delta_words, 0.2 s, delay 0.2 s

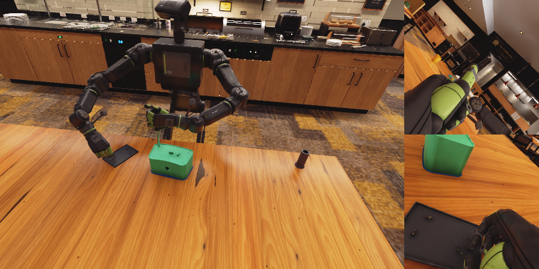R -424 724 781, 15 98 12, 70 -2 -71, 2, tips 18 34 106, 19 60 107, 6 44 74, -10 40 66, -22 39 59. L -218 475 818, -80 -8 60, 58 14 80, 0, tips 61 -97 79, 22 -40 76, 5 -36 74, -11 -35 73, -29 -46 78. Base. Camera 748, 3 59 80, 100 -5 0

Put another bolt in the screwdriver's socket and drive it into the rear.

R down 1 near 1 open 1t500500500i500499500m500500500l500500500 L left 1 up 36 near 2 tipright 1t503502501i500499497m500498495r500499496l500500499 B500500500
